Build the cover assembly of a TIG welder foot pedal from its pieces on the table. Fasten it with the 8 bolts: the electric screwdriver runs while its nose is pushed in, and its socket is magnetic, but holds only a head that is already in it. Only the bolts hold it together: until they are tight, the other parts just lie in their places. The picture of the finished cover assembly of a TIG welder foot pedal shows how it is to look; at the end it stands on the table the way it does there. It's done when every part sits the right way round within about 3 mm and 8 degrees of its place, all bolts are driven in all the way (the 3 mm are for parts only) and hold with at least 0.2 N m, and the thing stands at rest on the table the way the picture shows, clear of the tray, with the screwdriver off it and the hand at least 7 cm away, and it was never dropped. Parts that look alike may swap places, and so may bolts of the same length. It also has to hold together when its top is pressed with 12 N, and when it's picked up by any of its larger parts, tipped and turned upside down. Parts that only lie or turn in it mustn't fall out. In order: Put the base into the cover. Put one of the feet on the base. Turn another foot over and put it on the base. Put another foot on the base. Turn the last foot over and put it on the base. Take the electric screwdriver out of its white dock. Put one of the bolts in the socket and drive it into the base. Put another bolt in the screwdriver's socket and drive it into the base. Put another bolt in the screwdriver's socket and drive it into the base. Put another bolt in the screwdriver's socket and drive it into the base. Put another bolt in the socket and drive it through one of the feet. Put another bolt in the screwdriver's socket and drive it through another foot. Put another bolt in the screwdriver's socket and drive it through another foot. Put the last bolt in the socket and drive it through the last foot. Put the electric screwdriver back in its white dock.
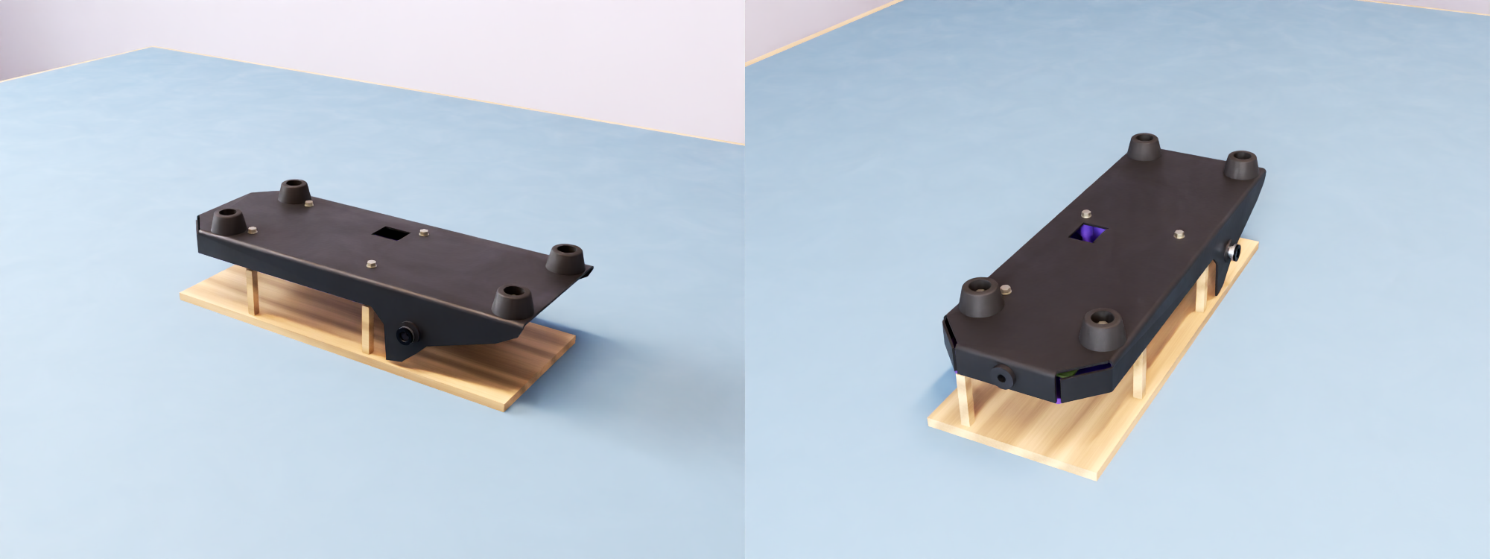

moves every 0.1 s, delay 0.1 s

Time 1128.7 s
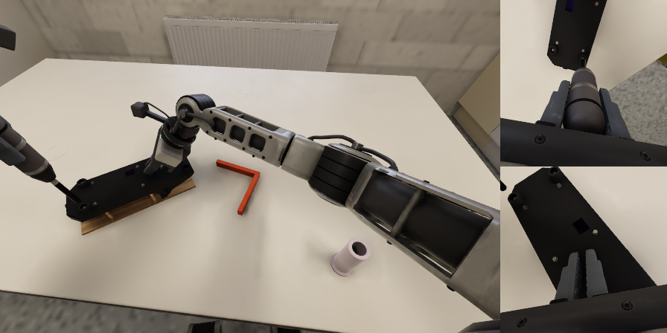C550 R440601334435575493493503600008e539565302 L410558308506600501562497422035e374532250 E494550

R542485499489514492500 L512487504499479492500
R550490498489514492500 L515489505499479492500
R553492497490513492500 L518490506498479492500
R553495496491512493500 L520492506497479492500e502497506
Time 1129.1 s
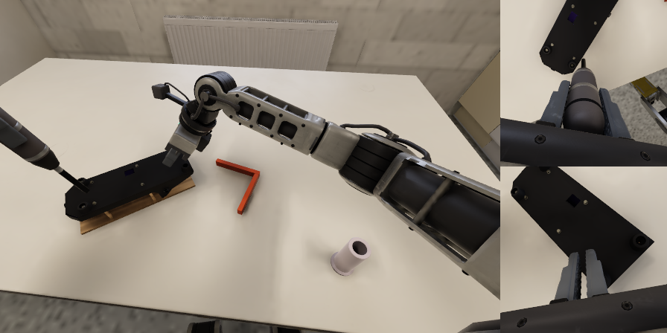C550 R460595333442582494515517597008e555565304 L416554310517598502582487445035e374532252 E494550

R553497496492512493500 L521494506497479491500
R553498496492512493500 L522496506496480491500
R553498497493512493500e538502493 L522497506495480491500
R553498497493512494500 L523497507495480491500
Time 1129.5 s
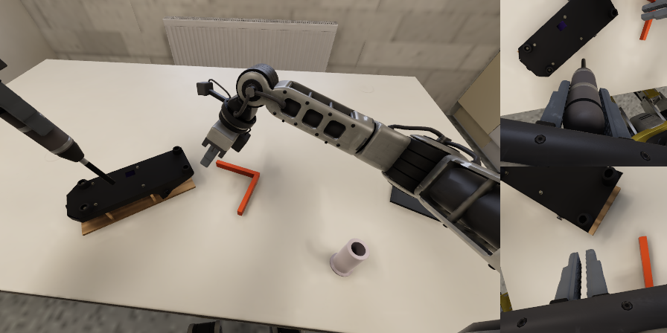C550 R480595332449586495532524592008e572565302 L424553312528596503592475469035e376533256 E494550

R553499496493512494500 L524497507495480491500
R554500496494511494500 L525498507494480491500
R554502496494511494500 L525501507493480491500e503500506
R553503496494512494500 L525503507492480491500
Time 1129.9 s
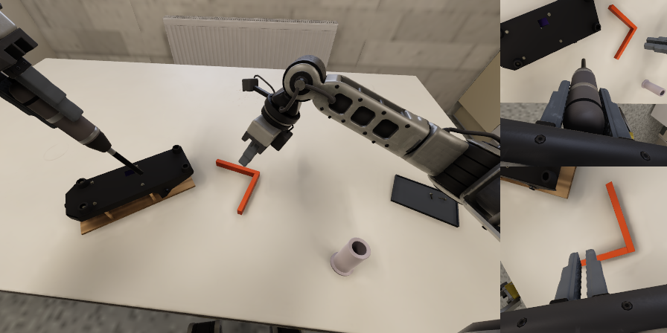C550 R502594330456589496549528582008e589563296 L435552315539592505592461500035e377534259 E494550

R553503496495512494500 L524504506492481491500
R553503496495511494500 L524505506491481490500
R554503497495512494500 L523506506491481490500
R554504497496512494500 L523508506490482491500
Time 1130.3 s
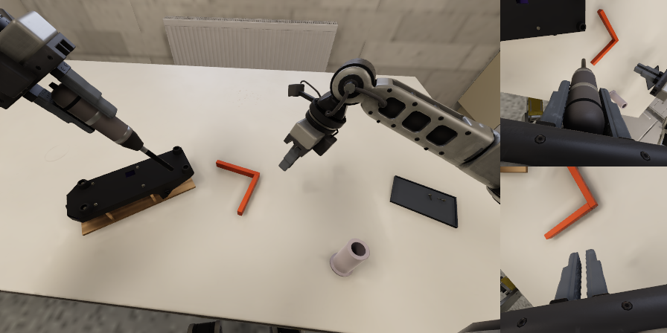C550 R528596328464593497567529568008e604559287 L446556318551586507580450534035e379537261 E494550

R554505496496512494500 L522510505490483491500
R553505496496512494500 L519512504490484491500
R553505496496512494500 L514513503491486492500
R553505496497513494500 L510511502493489493500
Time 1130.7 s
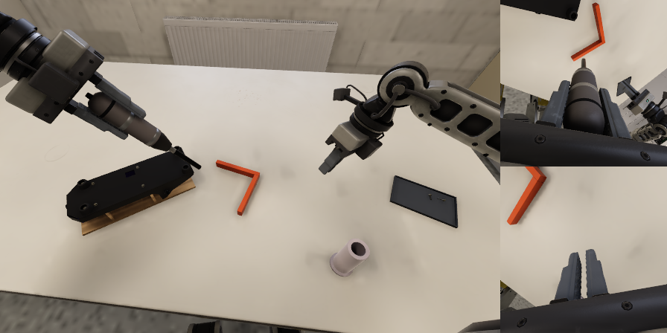C550 R551598327471596497581526553008e615553275 L454561320559580508562448559035e380540262 E494550

R553506496497513494500 L508510501496494496500
R552507496497513495500 L506508500498497498500
R553508497497513494500
R554509497497513494500
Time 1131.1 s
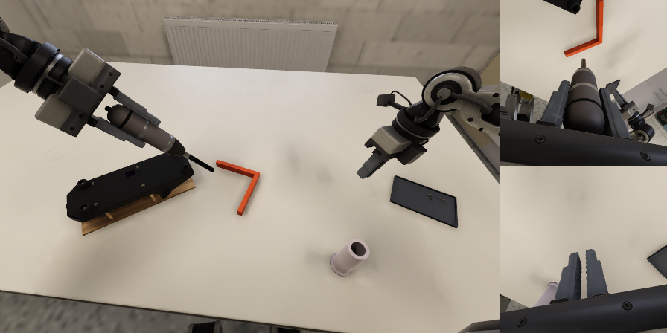C550 R571601325477597498590522537008e623545265 L457565321562578508556449565035e380542262 E494550

R553509497498514494500
R552511497498515494500
R552513497499515493500
R552515497499516493500
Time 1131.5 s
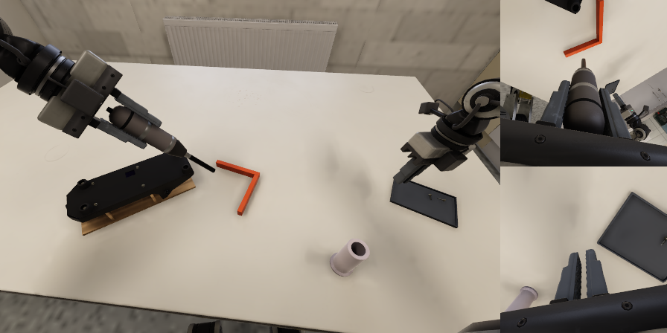C550 R596606324487599499598513514008e626539257 L457565321562578508556449565035e380542262 E494550

R550516496499517493500
R544518496499518493500
R534520497500517493500
R522520498500514494500
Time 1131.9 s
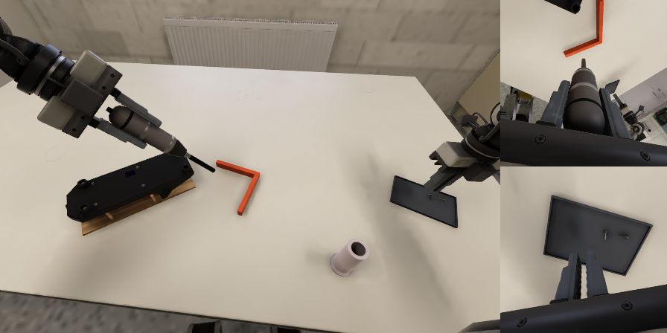C550 R613612323495600500599505491008e627537255 L457565321562578508556449565035e380542262 E494550

R511517499500508496500
R503512500
R500506500
hold
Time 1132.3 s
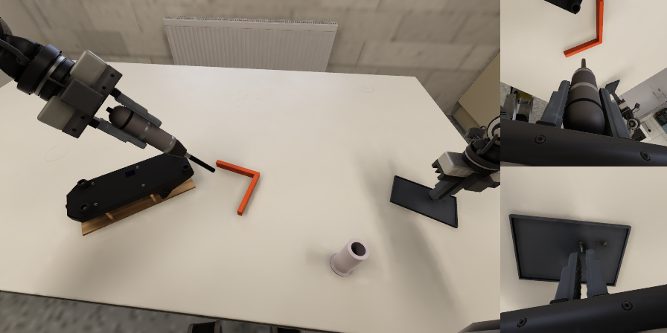C550 R617619322500600500598500481008e627539255 L457565321562578508556449565035e380542262 E494550

hold
R500500500
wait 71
R500503500500502500500
R499507500500503500500
R499509500500503500500
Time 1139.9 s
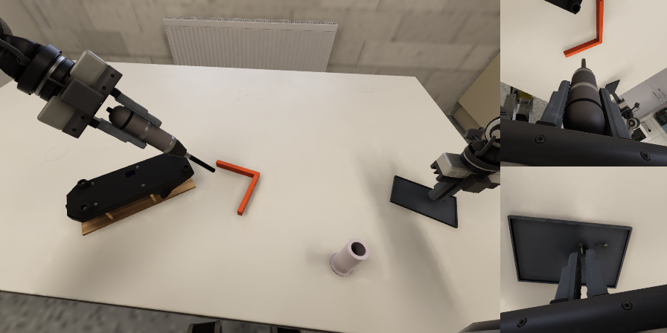C550 R617619323500600500598500479008e627540256 L457565321562578508556449565035e380542262 E494550

R500509500
R500507500
R500504500
hold
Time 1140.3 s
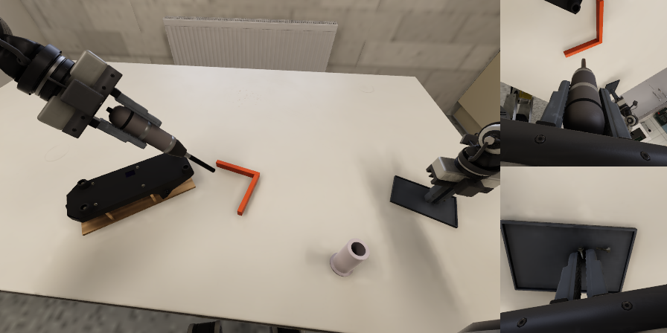C550 R617623323500600500597500478008e626541256 L457565321562578508556448565035e380542262 E494550

hold
hold
R500501500500500500497
hold
R500501500500500500497
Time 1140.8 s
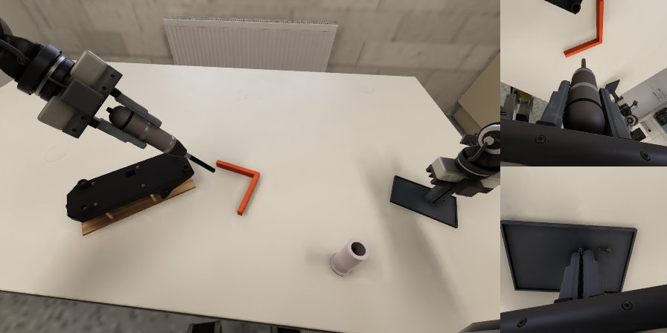C550 R617623323500600500597500477002e626541256 L457565321562578508556449565035e380542262 E494550

hold
hold
R500501500500500500505
hold
hold
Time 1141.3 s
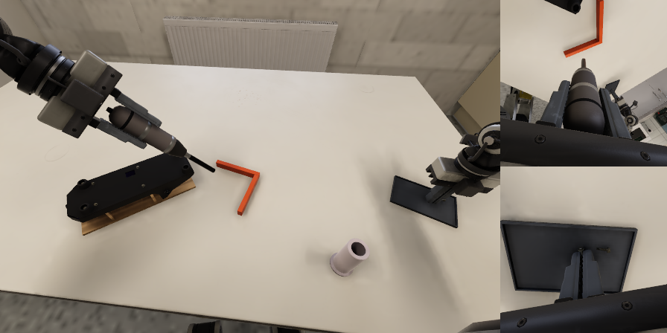C550 R617623323500600500597500477002e626541256 L457565321562578508556449565035e380542262 E494550

hold
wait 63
R500500500500499500492
R500494500500498501500
R498485500500496501500
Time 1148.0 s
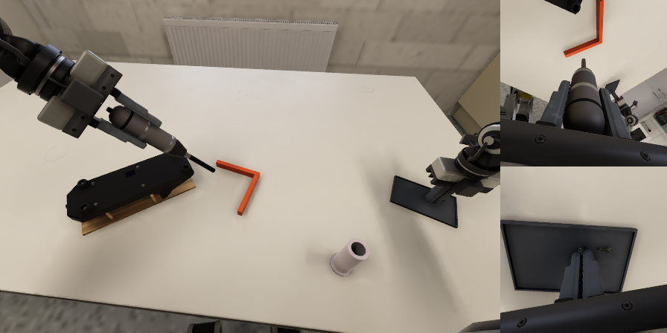C550 R617622322500600500598500479002e626540256 L457565321562578508556449565035e380542262 E494550

R487480501500489504500
R472481501500480508500
R458485501500476510500
R450488500501475510500
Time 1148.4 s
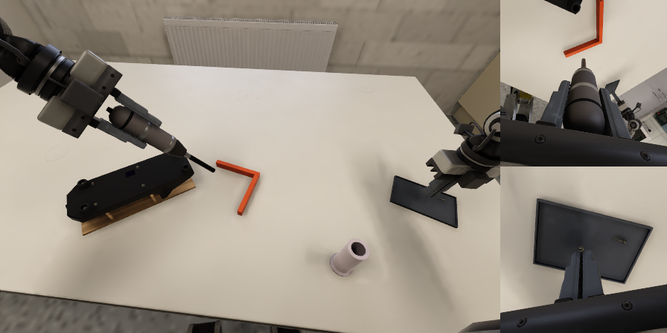C550 R607614323491600499599509503002e627539256 L457565321562578508556449565035e380542262 E494550

R446492500502477510500
R445494501503478509500e495516509
R445495502504480509500
R445496501504481509500
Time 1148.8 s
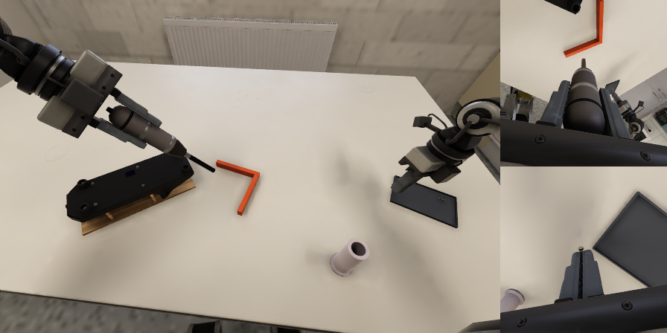C550 R583611323478598498591521536002e625545260 L457564321562578508556449565035e380542262 E494550

R446495502504481509500
R446496501504481508500
R446496501505482508500
R446496501506483508500
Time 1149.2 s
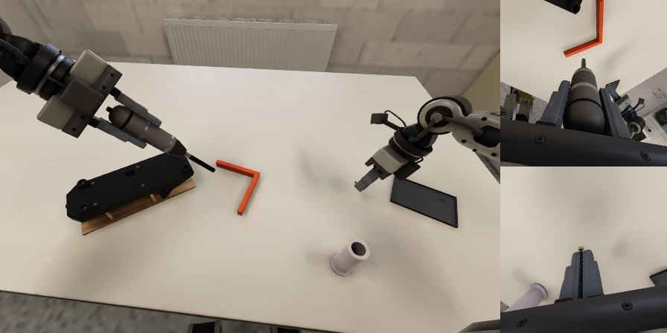C550 R560609324467594496574528561002e620553267 L457564321562578508556449565035e380542262 E494550

R446496500506483508500
R445496500507483508500
R445496500507483509500
R445496501507483509500
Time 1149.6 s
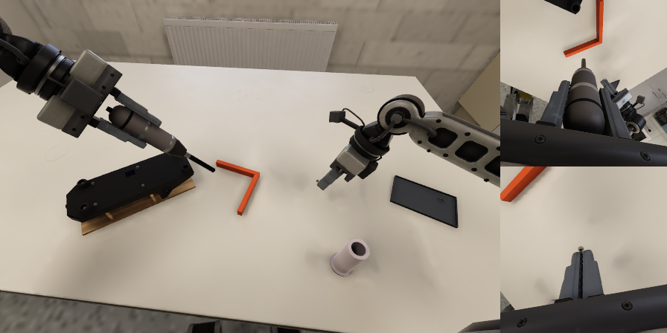C550 R534607324456589495549529582002e611562275 L457564321562578508556449565035e380542262 E494550

R445496501508483508500
R446495500509483508500
R446494500510483509500
R445494501510483510500
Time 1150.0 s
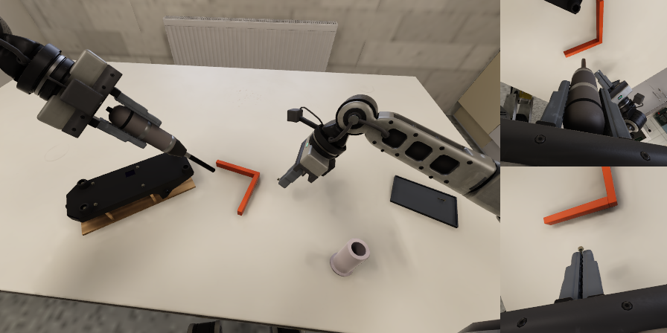C550 R513606324448585494527523594002e599569284 L457564321562578508556449565035e380542262 E494550

R445492501511483510500
R447491501512483510500
R454490501513484510500
R463489500512485509500
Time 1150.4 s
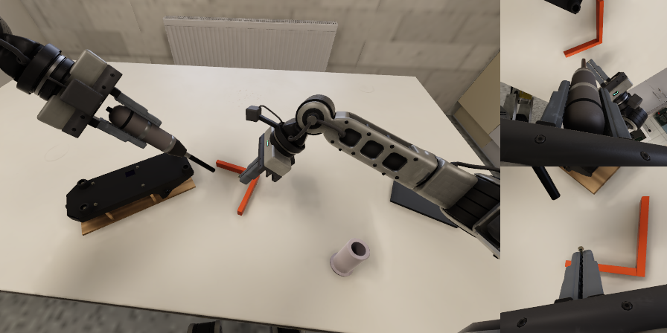C550 R491602325437578493500508600002e585573291 L457564321562578508556449565035e380542262 E494550

R475489499508489507500
R485490498504494504500
R494493499502498502500
hold
